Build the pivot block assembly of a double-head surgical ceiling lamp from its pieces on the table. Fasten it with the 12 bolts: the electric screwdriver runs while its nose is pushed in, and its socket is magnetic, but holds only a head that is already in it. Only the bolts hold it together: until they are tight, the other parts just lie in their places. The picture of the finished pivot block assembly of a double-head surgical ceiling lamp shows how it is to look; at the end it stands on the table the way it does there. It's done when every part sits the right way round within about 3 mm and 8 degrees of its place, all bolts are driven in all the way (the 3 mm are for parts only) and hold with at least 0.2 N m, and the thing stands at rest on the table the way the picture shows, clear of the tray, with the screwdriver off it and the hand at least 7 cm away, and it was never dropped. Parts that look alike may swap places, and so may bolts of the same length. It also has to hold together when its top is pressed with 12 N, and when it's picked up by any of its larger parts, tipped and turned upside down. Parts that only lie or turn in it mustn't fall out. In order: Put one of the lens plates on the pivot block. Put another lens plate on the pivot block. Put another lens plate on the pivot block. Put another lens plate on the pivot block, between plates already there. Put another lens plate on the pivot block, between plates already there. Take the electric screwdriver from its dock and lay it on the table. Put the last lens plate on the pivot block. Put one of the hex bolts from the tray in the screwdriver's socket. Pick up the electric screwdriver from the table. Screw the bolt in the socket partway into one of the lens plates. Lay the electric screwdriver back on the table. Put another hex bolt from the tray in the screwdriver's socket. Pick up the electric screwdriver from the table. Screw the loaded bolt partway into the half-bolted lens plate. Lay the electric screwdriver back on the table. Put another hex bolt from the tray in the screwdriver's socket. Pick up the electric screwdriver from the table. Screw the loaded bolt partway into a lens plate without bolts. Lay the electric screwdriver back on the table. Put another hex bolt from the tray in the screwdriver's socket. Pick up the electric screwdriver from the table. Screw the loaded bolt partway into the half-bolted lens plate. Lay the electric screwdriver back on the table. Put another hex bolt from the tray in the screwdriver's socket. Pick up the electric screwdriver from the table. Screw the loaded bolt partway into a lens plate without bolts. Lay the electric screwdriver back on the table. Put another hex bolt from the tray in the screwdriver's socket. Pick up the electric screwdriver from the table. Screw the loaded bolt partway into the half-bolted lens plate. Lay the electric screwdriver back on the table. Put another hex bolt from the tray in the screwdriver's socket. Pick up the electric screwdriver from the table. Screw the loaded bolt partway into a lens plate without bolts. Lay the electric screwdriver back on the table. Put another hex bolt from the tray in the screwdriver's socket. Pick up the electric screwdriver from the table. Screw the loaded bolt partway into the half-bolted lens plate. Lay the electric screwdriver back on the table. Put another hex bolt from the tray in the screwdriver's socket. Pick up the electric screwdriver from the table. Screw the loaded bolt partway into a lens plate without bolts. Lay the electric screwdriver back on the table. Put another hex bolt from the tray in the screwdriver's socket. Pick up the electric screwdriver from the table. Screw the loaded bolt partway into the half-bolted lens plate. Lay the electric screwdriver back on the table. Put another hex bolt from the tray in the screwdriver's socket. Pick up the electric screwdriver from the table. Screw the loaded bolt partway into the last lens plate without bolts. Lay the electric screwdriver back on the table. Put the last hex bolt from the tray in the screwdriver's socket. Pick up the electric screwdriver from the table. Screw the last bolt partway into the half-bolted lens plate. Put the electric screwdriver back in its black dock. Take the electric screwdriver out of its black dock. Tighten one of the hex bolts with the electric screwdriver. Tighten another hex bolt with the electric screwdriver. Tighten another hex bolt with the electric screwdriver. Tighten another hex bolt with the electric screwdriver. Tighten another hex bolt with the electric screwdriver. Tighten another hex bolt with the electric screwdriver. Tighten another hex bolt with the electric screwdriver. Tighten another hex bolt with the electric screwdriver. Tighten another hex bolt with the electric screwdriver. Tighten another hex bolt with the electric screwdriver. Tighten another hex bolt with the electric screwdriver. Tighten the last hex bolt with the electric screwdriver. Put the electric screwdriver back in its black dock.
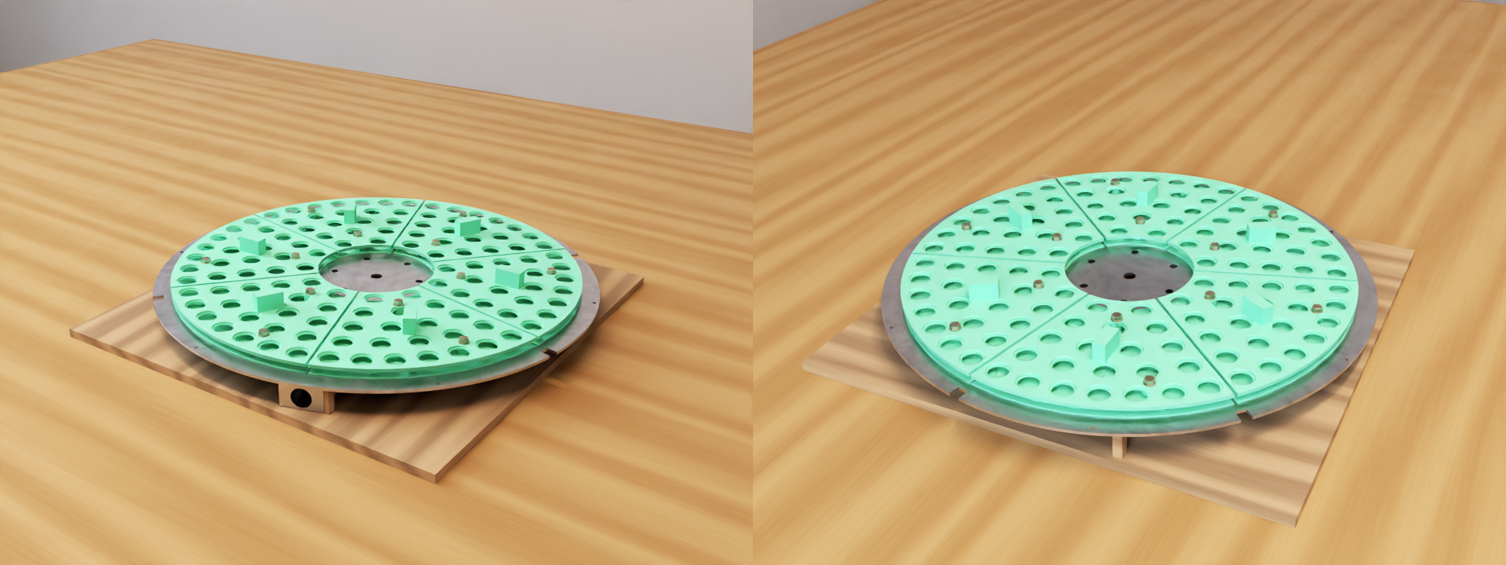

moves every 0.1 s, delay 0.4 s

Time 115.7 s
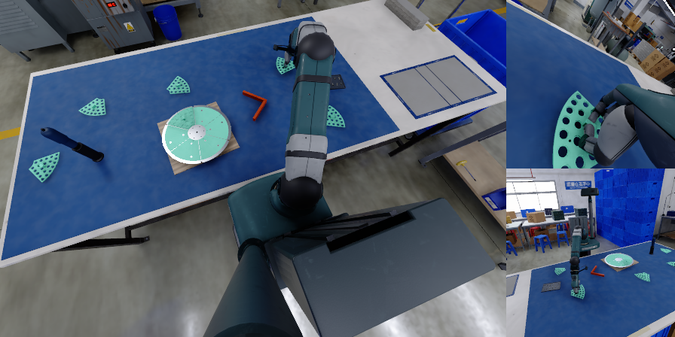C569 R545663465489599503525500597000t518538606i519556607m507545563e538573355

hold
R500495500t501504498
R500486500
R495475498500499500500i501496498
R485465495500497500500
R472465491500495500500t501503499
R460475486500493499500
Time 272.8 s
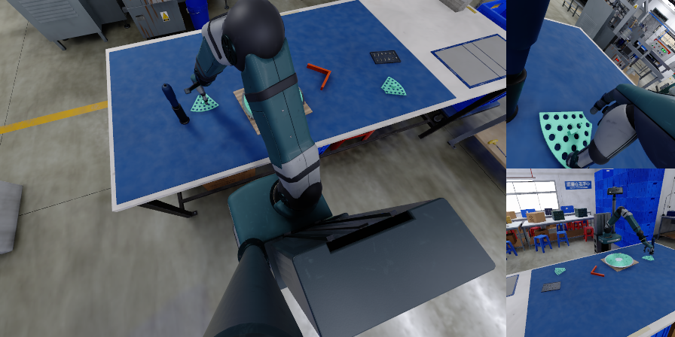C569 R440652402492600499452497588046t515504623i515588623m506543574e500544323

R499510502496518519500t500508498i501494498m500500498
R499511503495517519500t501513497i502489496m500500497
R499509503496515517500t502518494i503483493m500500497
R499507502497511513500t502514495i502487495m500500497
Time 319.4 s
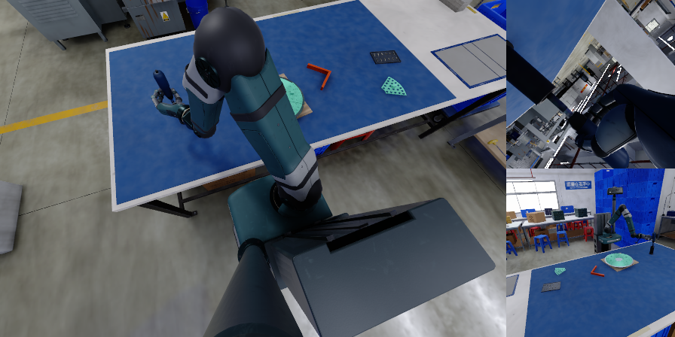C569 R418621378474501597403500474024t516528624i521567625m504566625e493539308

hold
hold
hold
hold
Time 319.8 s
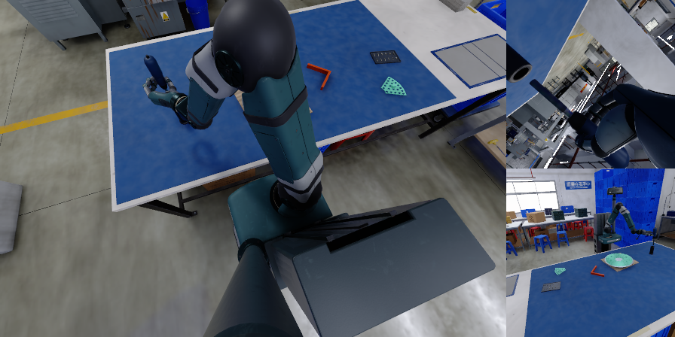C569 R418609378475501597403500475024t516528624i521567625m504567625e500533302

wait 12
Rt500523492
hold
hold
hold
hold
hold
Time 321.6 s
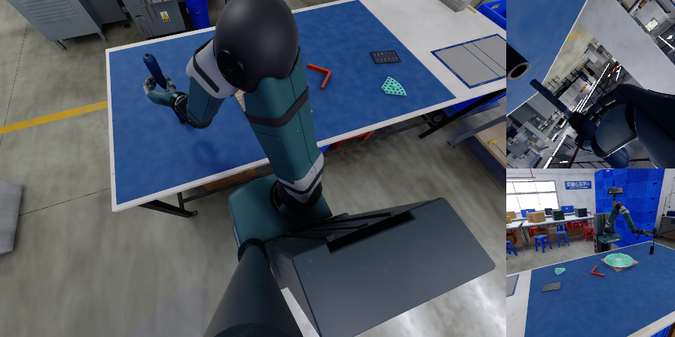C569 R418609378475501597403500475024t516528624i521567625m504567625e500533302

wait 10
R500495501
R500487501
R500476500
R501465500500500500500
R502456499
R504451497
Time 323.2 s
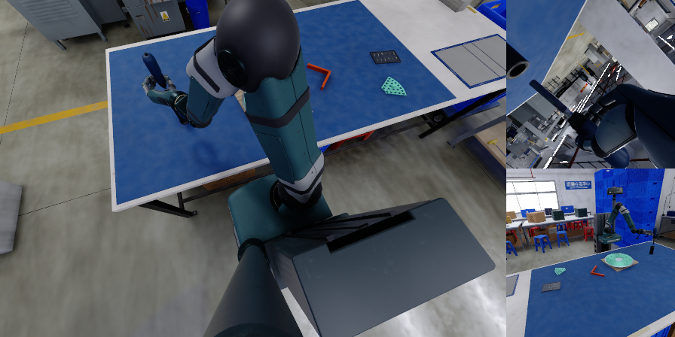C569 R418608378475501597403500475024t515528624i521567625m504567625e501533302

R506451495
R506454495
R506460495
R505466496
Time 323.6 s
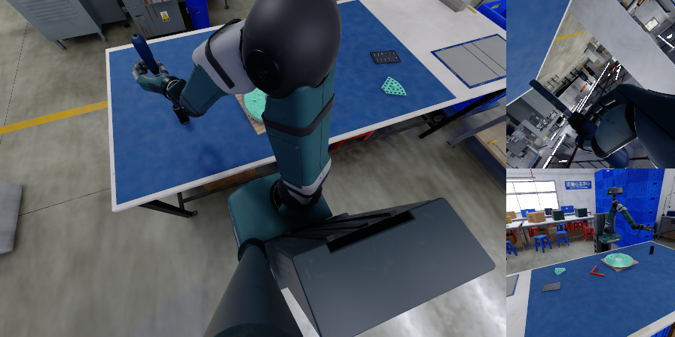C569 R419593378475501597403500475024t515528624i521567625m504567625e509529295

R504474497
R502482498t501523492
R501489499
R501495499
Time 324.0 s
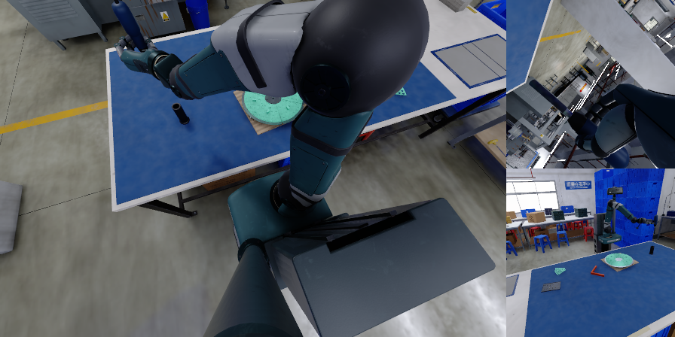C569 R421575376475501597403500475024t515528624i521567625m504567625e521525286

hold
hold
hold
hold
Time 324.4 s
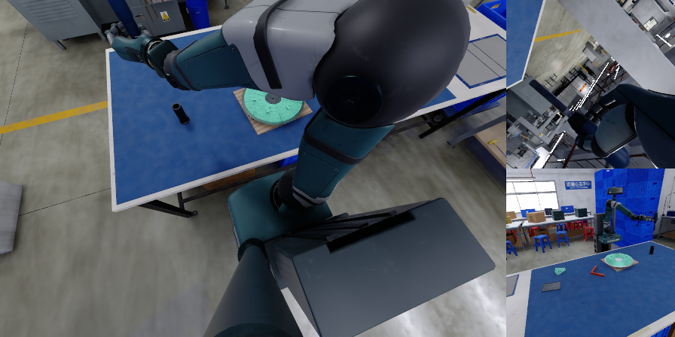C569 R422568375475501597403500475024t515528624i521567625m504567625e525525282

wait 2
B494500500
B480500500
B464500500
B454500499
B452500499
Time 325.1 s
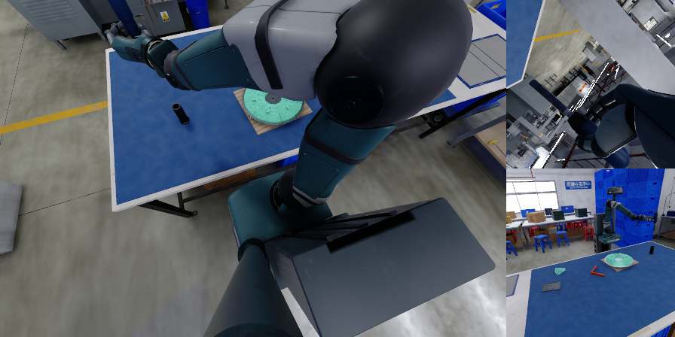C569 R422568375475501597403500475024t515528624i521567625m504567625e525525282

B457500499
B470500500
B487500499
R500501504 B498500496
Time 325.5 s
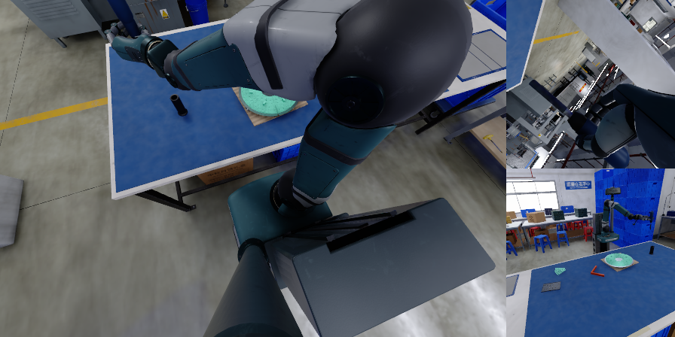C569 R422568375475500597403500475024t515528624i521567625m504567625e524525285

R502501507500501500500 B501500490
R507499507500502500500 B501500483
R511498509500503500500 B500500475
R513499512500503500500 B500500468
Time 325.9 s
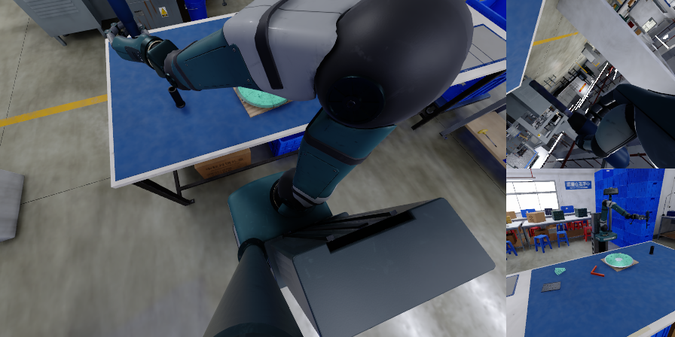C569 R422568375475500597403500475024t515528624i521567625m504567625e525525282

R513499512500504500500 B500500461
R513499512500504500500 B500500455
R513500513500504500500 B500500448
R513500511500504500500 B500500443
